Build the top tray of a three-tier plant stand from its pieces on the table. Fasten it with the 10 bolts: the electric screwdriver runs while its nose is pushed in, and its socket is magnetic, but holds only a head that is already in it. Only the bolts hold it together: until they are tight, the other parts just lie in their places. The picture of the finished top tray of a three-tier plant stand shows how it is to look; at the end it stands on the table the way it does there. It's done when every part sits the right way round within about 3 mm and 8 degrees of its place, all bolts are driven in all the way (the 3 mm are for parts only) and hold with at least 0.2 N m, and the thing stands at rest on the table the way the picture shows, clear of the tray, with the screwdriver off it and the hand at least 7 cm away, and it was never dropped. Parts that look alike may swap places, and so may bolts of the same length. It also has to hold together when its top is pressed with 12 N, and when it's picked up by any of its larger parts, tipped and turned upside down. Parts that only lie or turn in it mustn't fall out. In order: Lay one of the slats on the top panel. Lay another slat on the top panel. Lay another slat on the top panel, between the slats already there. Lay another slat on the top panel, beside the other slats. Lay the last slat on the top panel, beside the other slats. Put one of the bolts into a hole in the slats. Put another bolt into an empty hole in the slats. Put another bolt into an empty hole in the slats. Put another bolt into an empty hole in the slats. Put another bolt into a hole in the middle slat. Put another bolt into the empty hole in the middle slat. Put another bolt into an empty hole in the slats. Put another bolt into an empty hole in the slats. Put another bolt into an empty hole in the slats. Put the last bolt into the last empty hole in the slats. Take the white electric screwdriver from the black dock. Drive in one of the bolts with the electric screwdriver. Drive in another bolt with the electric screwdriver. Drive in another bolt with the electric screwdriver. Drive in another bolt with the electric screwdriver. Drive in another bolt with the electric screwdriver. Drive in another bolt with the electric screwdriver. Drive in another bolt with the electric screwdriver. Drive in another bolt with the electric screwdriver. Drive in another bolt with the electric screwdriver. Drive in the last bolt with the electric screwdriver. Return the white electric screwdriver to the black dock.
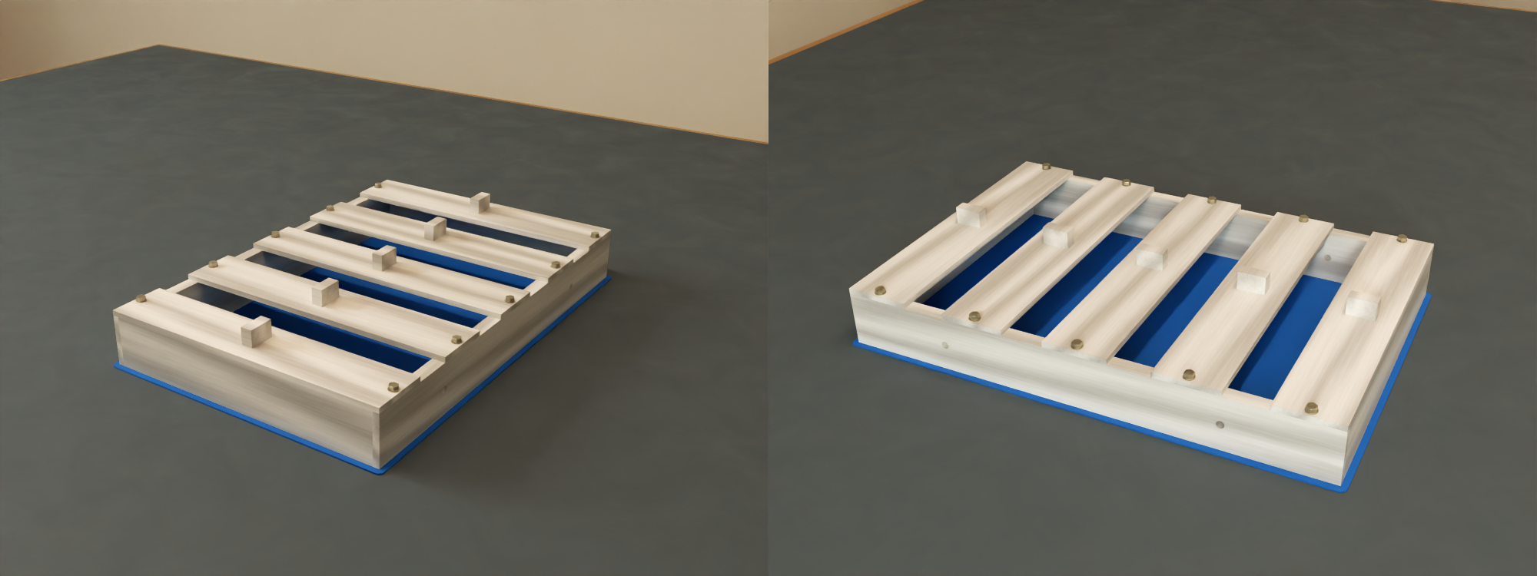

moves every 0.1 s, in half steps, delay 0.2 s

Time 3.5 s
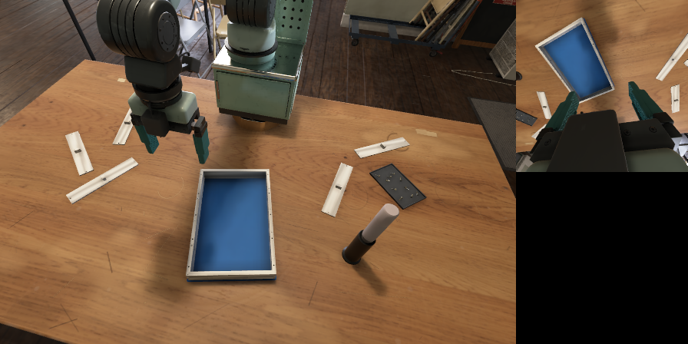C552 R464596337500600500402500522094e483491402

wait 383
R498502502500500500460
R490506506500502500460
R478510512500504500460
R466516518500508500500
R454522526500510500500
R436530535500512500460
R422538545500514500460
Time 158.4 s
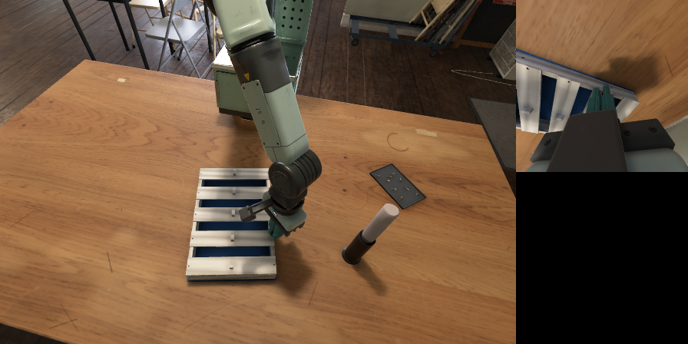C552 R516650320494600495558499418006e491529368

R500504500
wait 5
R498502500
R496502498
hold
R496502498
hold
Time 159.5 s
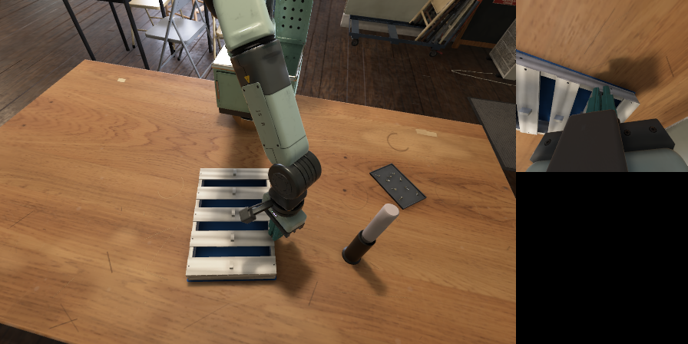C552 R516650320494600495558499418006e491530367

R498502500498502504500
R498502500494502510500
R500504500488500516500
R500504502486500520500
R500504502486500522500
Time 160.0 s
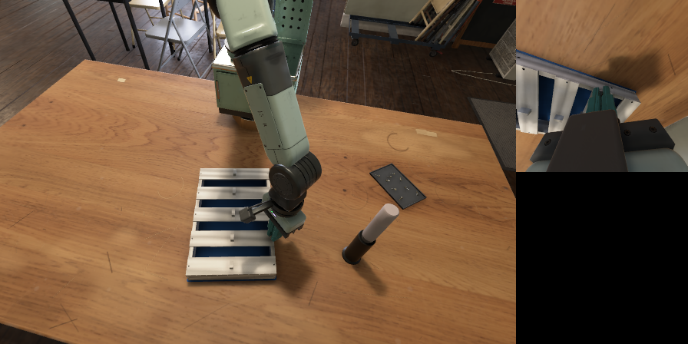C552 R515650320489599492557500418006e497528368

R502504502486500522500
R502504502488500518500
hold
hold
R500500500
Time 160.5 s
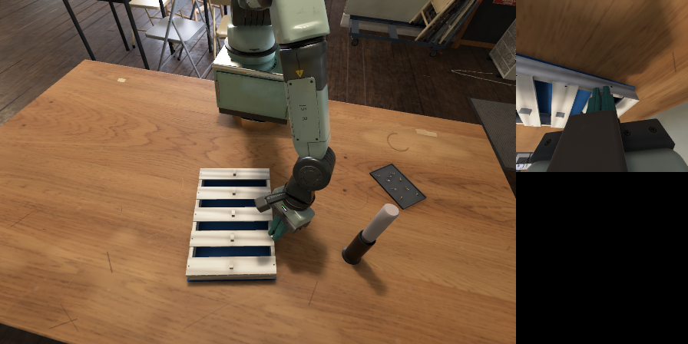C552 R516651320473594481557499418006e513527370

hold
hold
R500500500500500500515
R500500500500500500505
hold
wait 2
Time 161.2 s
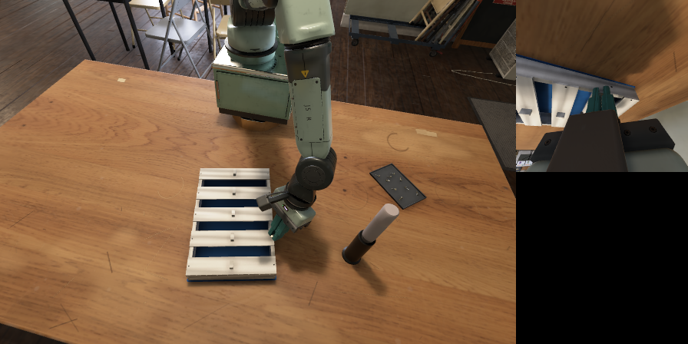C552 R516651320473594481557500418020e513527370

hold
hold
hold
hold
hold
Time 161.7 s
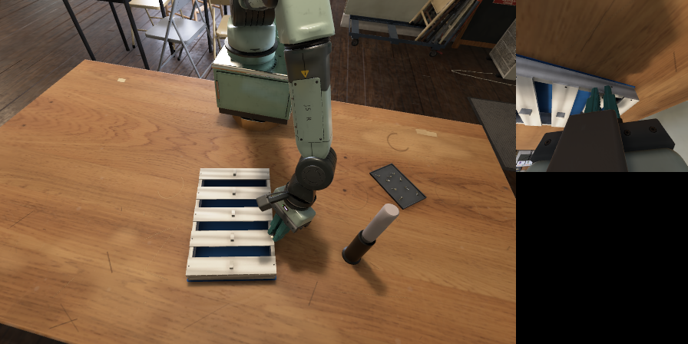C552 R516651320473594481557500418011e513527370

hold
hold
hold
hold
hold
hold
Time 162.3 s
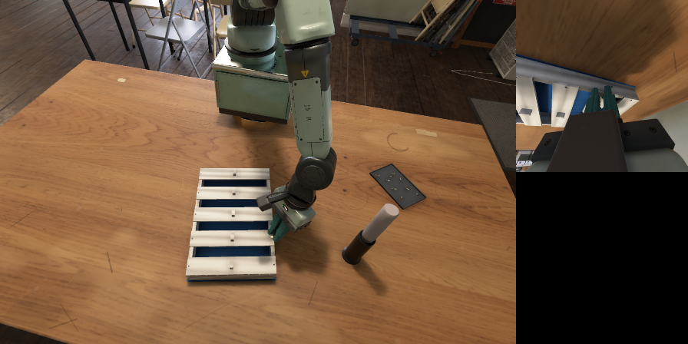C552 R516651320473594481557500418011e513527370

hold
hold
hold
hold
hold
hold
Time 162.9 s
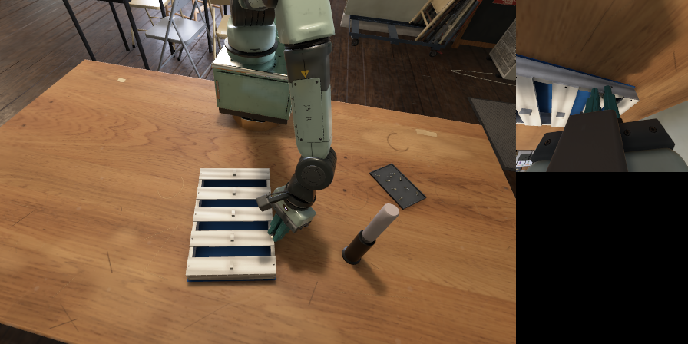C552 R516651320473594481557500418011e513527370

hold
hold
hold
hold
hold
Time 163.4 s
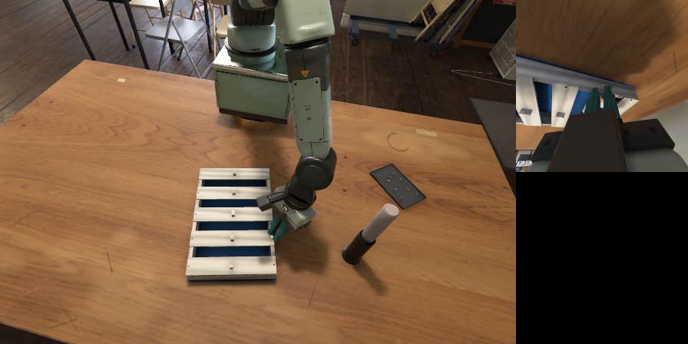C552 R516651320473594481557500418011e513527370

hold
hold
hold
hold
hold
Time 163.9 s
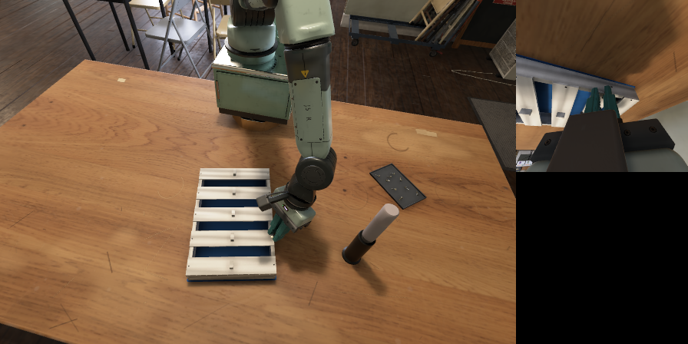C552 R516651320473594481557500418011e513527370

hold
hold
hold
hold
hold
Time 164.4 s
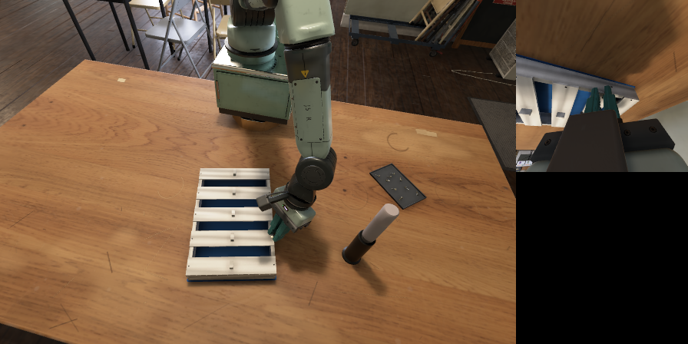C552 R516651320473594481557500418011e513527370

hold
hold
hold
hold
hold
hold
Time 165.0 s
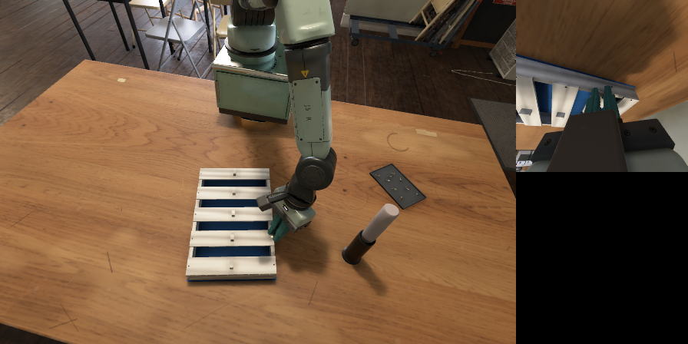C552 R516651320473594481557500418011e513527370

hold
hold
hold
hold
hold
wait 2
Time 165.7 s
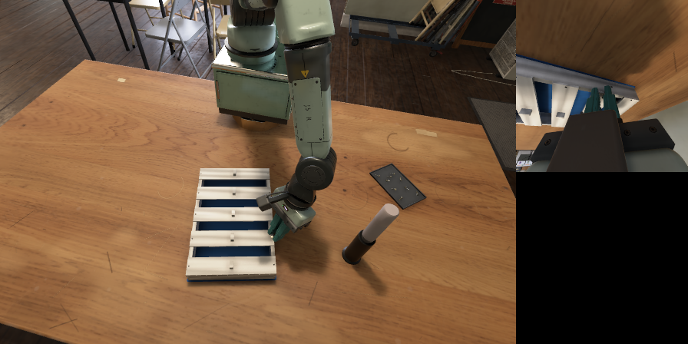C552 R516651320473594481557500418011e513527370

hold
hold
hold
hold
hold
